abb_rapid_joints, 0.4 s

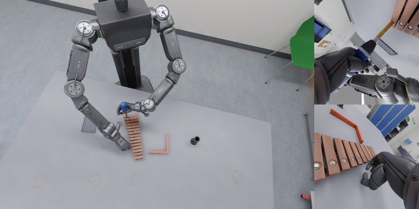R joints 67 36 -111 61 73 -6 18, 624 -219 12, 12 7 -99, 89 44 14, 3, tips 14 28 90, 15 51 91, 5 37 62, -8 34 55, -17 33 50. L joints 56 9 -86 68 -39 46 -12, 452 -197 164, 30 -95 -12, 93 27 26, 0, tips 20 -49 101, 18 -57 103, 4 -37 105, -10 -42 100, -23 -44 90. Torso joints 774. Base. Camera 848 -154 1137, -35 19 -92, 37 93 5
T_ROB_R: MoveAbsJ [66.7,35.9,-111.1,61.0,72.6,-5.7,18.1], vmax, fine, tool0;
T_ROB_R: g_MoveTo 3.5;
T_ROB_R: Set_thumb [14.2,27.8,90.1];
T_ROB_R: Set_index [15.0,51.2,91.2];
T_ROB_R: Set_middle [4.8,36.6,62.4];
T_ROB_R: Set_ring [-8.3,33.8,55.3];
T_ROB_R: Set_little [-17.4,32.9,50.3];
T_ROB_L: MoveAbsJ [56.2,8.5,-85.7,67.7,-38.7,45.9,-12.4], vmax, fine, tool0;
T_ROB_L: g_MoveTo 0.0;
T_ROB_L: Set_thumb [20.1,-48.7,101.4];
T_ROB_L: Set_index [18.1,-57.3,102.8];
T_ROB_L: Set_middle [4.0,-37.5,105.1];
T_ROB_L: Set_ring [-10.0,-42.4,100.4];
T_ROB_L: Set_little [-23.3,-44.3,90.5];
Set_torso [774.0];
Set_base [0.0,0.0,0.0];

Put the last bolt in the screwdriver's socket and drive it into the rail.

T_ROB_R: MoveAbsJ [66.6,36.0,-110.9,61.1,72.3,-5.8,18.2], vmax, fine, tool0;
T_ROB_R: g_MoveTo 3.6;
T_ROB_R: Set_thumb [14.1,27.7,90.1];
T_ROB_R: Set_index [14.5,51.2,91.1];
T_ROB_R: Set_middle [4.7,36.6,62.5];
T_ROB_R: Set_little [-17.2,32.9,50.4];
T_ROB_L: MoveAbsJ [56.5,9.0,-85.7,68.6,-38.8,45.6,-12.0], vmax, fine, tool0;
T_ROB_L: Set_thumb [19.2,-64.2,93.2];
T_ROB_L: Set_index [17.1,-49.9,101.7];
T_ROB_L: Set_middle [4.1,-31.2,102.0];
T_ROB_L: Set_ring [-10.0,-41.6,100.3];
T_ROB_L: Set_little [-22.7,-43.7,90.4];
Set_base [0.0,-0.2,0.0];
